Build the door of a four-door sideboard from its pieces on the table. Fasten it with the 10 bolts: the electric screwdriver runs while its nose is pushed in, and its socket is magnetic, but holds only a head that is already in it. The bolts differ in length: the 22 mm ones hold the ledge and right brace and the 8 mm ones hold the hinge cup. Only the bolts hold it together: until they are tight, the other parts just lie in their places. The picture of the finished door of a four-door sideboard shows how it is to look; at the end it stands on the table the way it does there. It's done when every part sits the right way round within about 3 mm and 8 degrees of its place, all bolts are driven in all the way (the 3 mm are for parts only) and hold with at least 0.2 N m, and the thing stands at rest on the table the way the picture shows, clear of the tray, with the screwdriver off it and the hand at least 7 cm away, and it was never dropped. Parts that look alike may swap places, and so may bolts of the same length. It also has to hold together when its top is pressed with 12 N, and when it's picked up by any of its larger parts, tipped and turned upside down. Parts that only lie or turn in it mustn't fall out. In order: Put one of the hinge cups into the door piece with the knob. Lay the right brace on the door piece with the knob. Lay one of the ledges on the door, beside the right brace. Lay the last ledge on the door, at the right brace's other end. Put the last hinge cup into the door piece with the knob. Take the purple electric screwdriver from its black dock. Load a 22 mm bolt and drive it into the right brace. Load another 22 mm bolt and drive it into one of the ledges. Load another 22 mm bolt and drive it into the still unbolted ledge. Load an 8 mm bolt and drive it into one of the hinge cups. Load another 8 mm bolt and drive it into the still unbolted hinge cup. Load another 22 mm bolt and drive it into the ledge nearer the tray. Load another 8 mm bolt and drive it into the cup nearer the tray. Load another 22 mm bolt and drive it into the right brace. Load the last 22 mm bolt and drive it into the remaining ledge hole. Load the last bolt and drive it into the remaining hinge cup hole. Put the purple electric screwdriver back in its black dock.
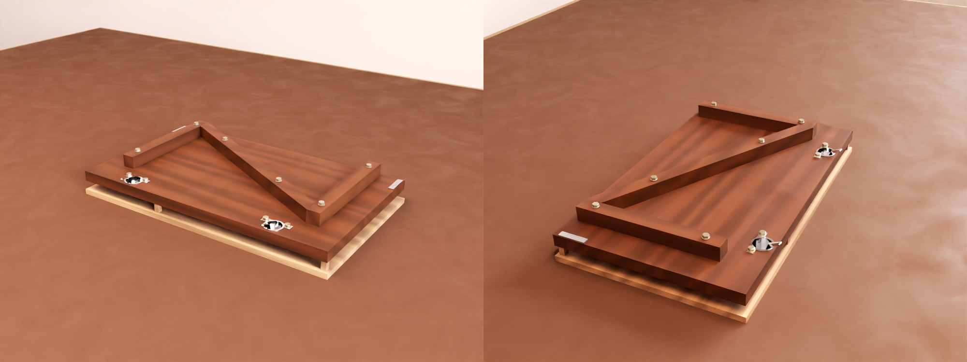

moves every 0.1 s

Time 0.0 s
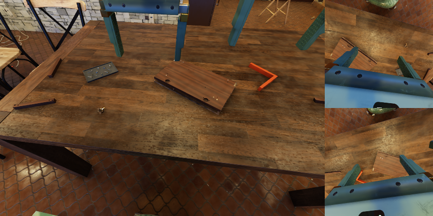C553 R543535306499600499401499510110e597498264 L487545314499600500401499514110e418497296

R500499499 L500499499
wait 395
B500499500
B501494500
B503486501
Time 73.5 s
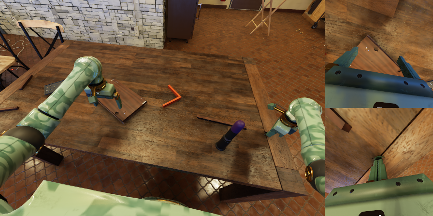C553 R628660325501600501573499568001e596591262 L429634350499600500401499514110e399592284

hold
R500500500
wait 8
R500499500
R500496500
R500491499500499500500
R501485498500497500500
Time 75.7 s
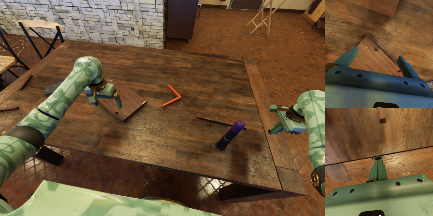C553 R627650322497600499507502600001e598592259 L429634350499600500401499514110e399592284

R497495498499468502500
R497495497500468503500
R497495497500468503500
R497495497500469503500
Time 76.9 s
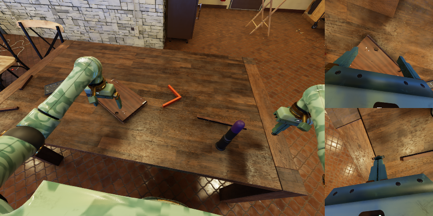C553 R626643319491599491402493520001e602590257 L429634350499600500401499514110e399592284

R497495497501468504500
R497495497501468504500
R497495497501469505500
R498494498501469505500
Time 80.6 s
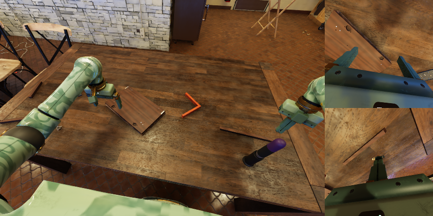C553 R618632316485597479578499437001e609583256 L429634350499600500401499514110e399592284

B524553500
B522549500
B519542501
B515534501
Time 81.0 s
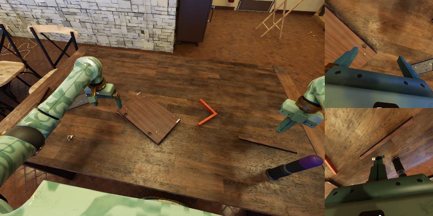C553 R618632316485597479578498437001e610583255 L429634350499600500401500514110e399592284

B511525500
B506514500
hold
hold
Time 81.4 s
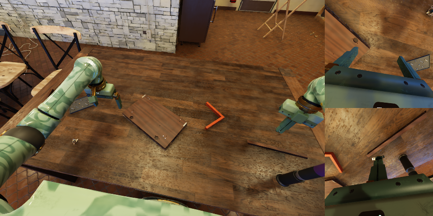C553 R618632316485597479578498437001e610583255 L429634350499600500401499514110e399592284

hold
hold
hold
hold
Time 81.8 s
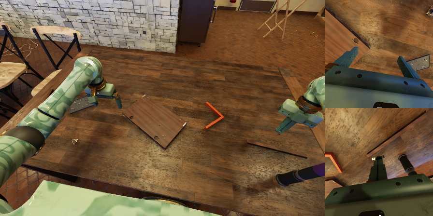C553 R618632316485597479578499437001e610583256 L429634350499600500401499514110e399592284

hold
hold
hold
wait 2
R499500500
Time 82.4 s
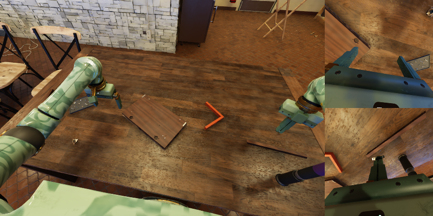C553 R618632317485597479578499437001e609583256 L429634350499600500401499514110e399592284

R494501500e502499498
R486502500
R473503499
R461504499
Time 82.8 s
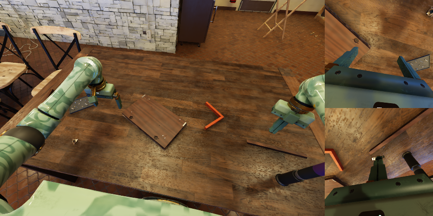C553 R609633316485597479578498437001e609584254 L429634350499600500401499514110e398592284

R454505500
R451506502
R449506502
R449505501
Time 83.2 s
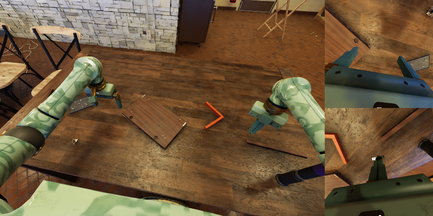C553 R588635317485597479578498437001e606588254 L429634350499600500401499514110e399592284

R451505499
R451505499
R451505500
R452505501
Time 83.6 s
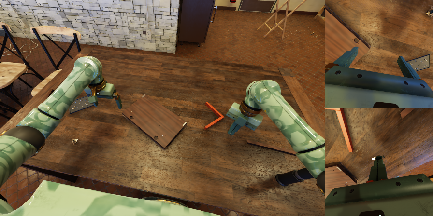C553 R566638317485597479578498437001e600591258 L429634350499600500401499514110e399592284

R453506501e476511510
R452507501
R451507500
R450506501
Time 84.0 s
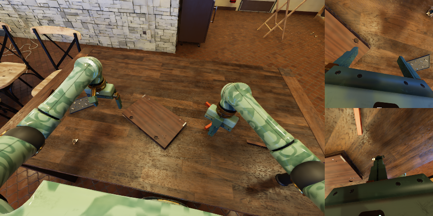C553 R546641317485597479578498437001e589596262 L429634350499600500401499514110e399592284

R451505501e470509510
R452506500
R452507499
R451506501
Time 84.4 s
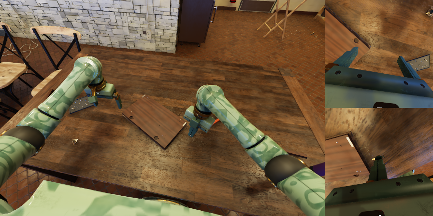C553 R524644317485597479578498437001e576599267 L429634350499600500401499514110e399592284

R450506501
R450506501e461503506
R451506500
R451506499
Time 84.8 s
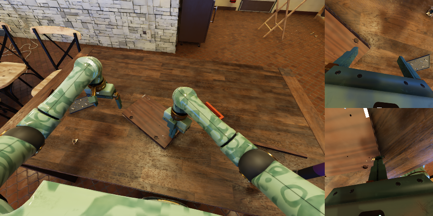C553 R503647317485597478578498437001e559599271 L429634350499600500401499514110e399592284

R454506499
R458506500
R469504500501500501500
R481502500
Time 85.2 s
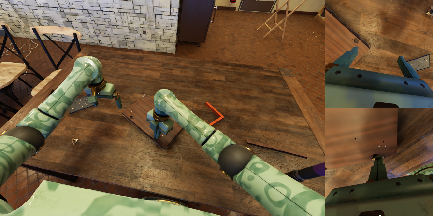C553 R487649317485597479578498437001e545596273 L429634350499600500401499514110e399592284

R491501500
hold
hold
hold
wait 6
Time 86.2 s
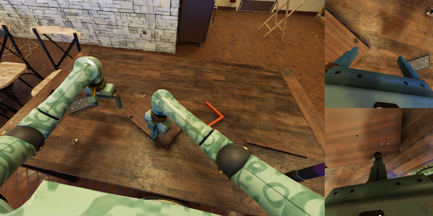C553 R485649317485597479578499437001e543596273 L429634350499600500401499514110e399592284

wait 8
R500500500
R500502501499501501500
R500503501499501502500
R500504501499501502500
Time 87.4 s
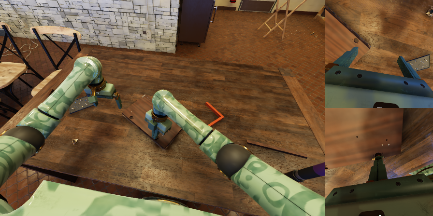C553 R485650318483596478577499436001e543596273 L429634350499600500401499514110e399592284

R500504500
R500504500499500501500
R500504500
R500503500
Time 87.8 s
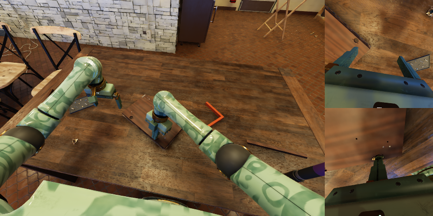C553 R485652318482596477577500436001e543595273 L429634350499600500401499514110e399592284

R501502500
R502501501501500499500
R501501501503500497500
R500501500505500496500
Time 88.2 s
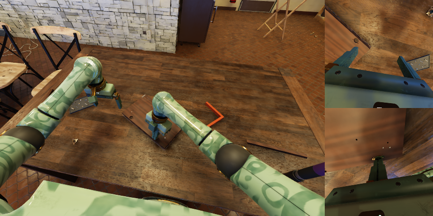C553 R486653318484597480577499436001e543596273 L429634350499600500401499514110e399592284

R500501500507500495500
R500501500508500493500
R500502500508500493500
R500502500508500493500
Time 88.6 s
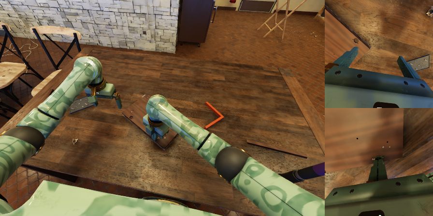C553 R485654318493599491577499436001e543597272 L429634350499600500401499514110e399592284

R500502500506500495500
R500502500504500497500
R500502500502500498500
R500502500501500499500
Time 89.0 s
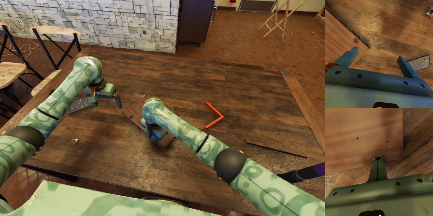C553 R485654318498600496577499436001e542598271 L429634350499600500401499514110e399592284

hold
hold
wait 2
R500501500500500500519
hold
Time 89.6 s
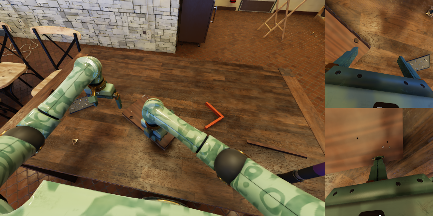C553 R485655318498600496577499436013e542598271 L429634350499600500401499514110e399592284

R500500500
hold
hold
R500497499
R500494499
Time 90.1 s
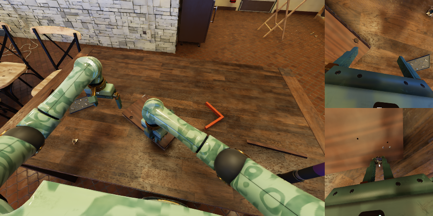C553 R485654318498600496577499436020e542598271 L429634350499600500401499514110e399592284

R500489500
R500483500
R500480500
R501480500
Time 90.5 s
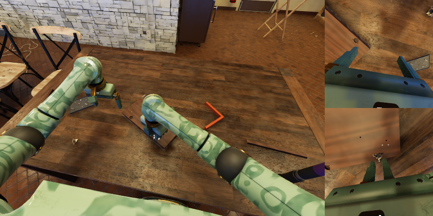C553 R485648318498600496577499436020e543597271 L429634350499600500401499514110e399592284

R500484500
R500489499
R500494499
hold
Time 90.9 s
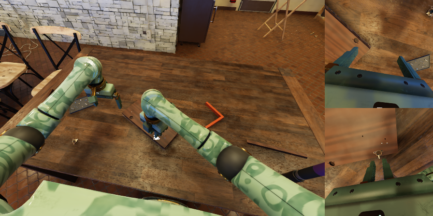C553 R485643318498600496577499436020e543597272 L429634350499600500401499514110e399592284

hold
hold
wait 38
R503499499500501500516
R510499499500502500500
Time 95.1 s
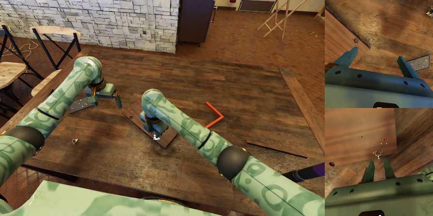C553 R487643318498600496576499435036e543597272 L429634350499600500401499514110e399592284

R520500498500505500500
R532500498500508500500
R542500498500510500500e531512489
R547501496500511499500
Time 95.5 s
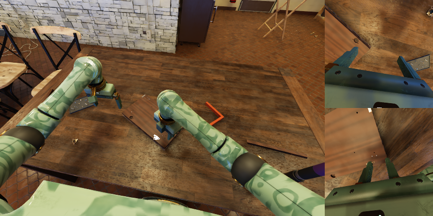C553 R501643317498600497568499426036e553601269 L429634350499600500401499514110e399592284

R549501495500512499500
R551500495499512499500
R552500496499512499500
R552500497500512499500e535502484
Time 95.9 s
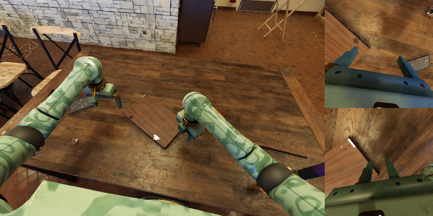C553 R524643315498600497553499415036e570603263 L429634350499600500401499514110e398592284

R551500498500512499500
R550501497499512499500
R550501497499512499500
R551501496500512499500e529497481
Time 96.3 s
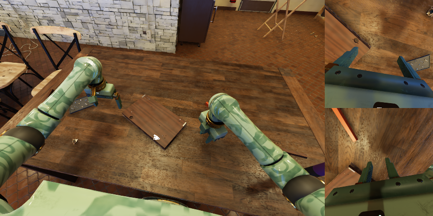C553 R546644315499600497537498407036e585602256 L429634350499600500401499514110e399592284

R551500496500512499500
R549500496500512499500
R548499497500512499500
R549500496500512500500e521493483
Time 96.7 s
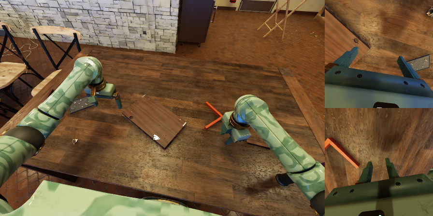C553 R568644313499600498520498402036e597600248 L429634350499600500401499514110e399592284

R550500496500512500500
R551500495500512499500
R551500496500512499500
R550500497500512499500e514493487
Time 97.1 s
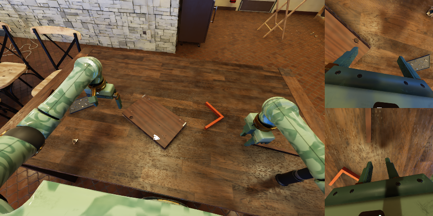C553 R590644312499600498501498400036e606596241 L429634350499600500401499514110e399592284

R550500498501512499500
R549500498501512499500
R548500498500512499500
R546499497500511499500
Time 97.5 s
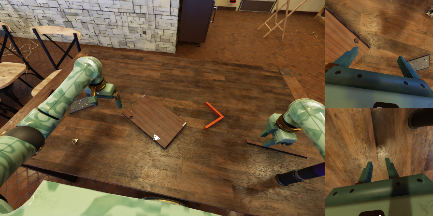C553 R611644311499600498483498401036e611592238 L429634350499600500401499514110e398592284

R539499497501509500500
R527500498501506500500
R515500499500504499500
hold
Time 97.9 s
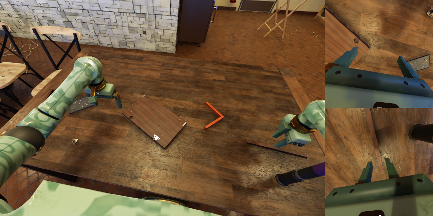C553 R622644310499600499475498403036e613590237 L429634350499600500401499514110e399592284

hold
hold
hold
hold
R500500500e492509501
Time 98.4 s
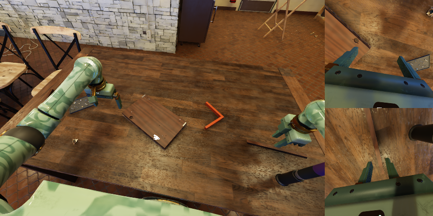C553 R622644310500600499475499403036e613590237 L429634350499600500401499514110e399592284

Re481519504
Re474524506
R500499500e470524509
Re468522512
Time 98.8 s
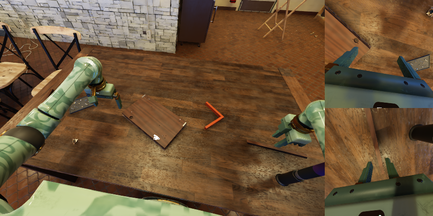C553 R622644310499600499475499403036e603599239 L429634350499600500401499514110e399592284

Re466519514
Re465516517
Re466513518
Re475508514
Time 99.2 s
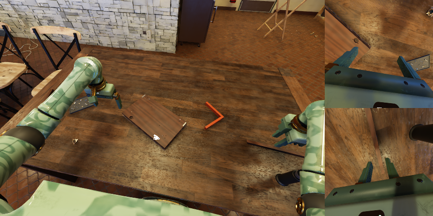C553 R622644310499600499475499403036e589606246 L429634350499600500401499514110e399592284

R500500500
hold
R500500499
hold
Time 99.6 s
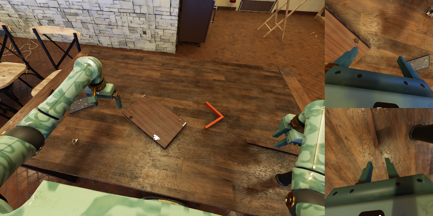C553 R622644310500600499475499403036e587606247 L429634350499600500401499514110e399592284

hold
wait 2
B500503500
B500512500
B501525500
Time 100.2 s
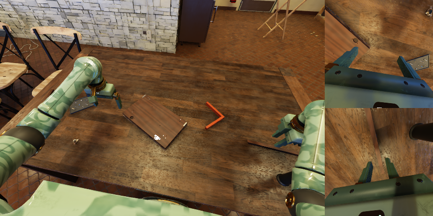C553 R621645310499600499475499403036e585606248 L428633350499600500401499514110e397592284

B501536500
B501539500
B501534500
R502500499 B500522500
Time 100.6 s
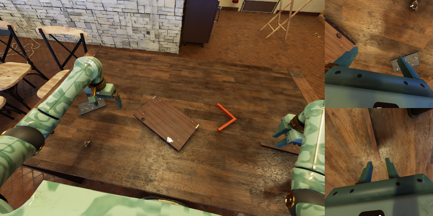C553 R622644310500600499475499403036e588606247 L429634350500600500401500514110e400592284

hold
hold
hold
hold
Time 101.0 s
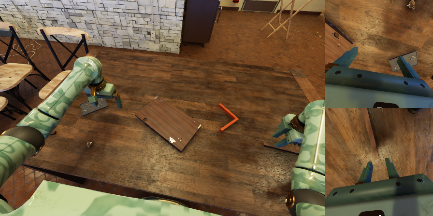C553 R622644310500600499475499403036e586606247 L429634350499600500401499514110e398592284

hold
hold
hold
hold
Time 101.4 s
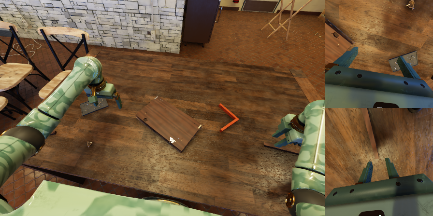C553 R622644310500600499475499403036e586606247 L429634350499600500401499514110e398592284

hold
hold
hold
R503500499
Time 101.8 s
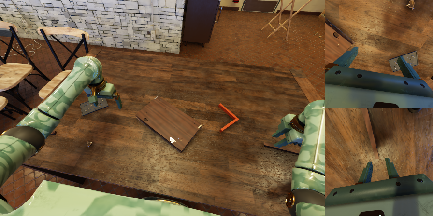C553 R622644310500600499475499403036e586606247 L429634350499600500401499514110e398592284

R507500498
R516499496
R526499494
R532499494
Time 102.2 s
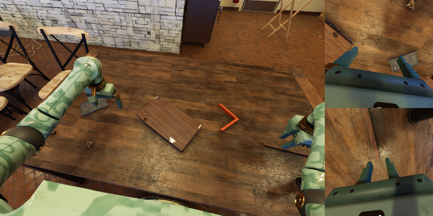C553 R630644308500600499475498403036e591604247 L429634350499600500401499514110e399592284

R534499494
R528499496
R518499497
R509499498
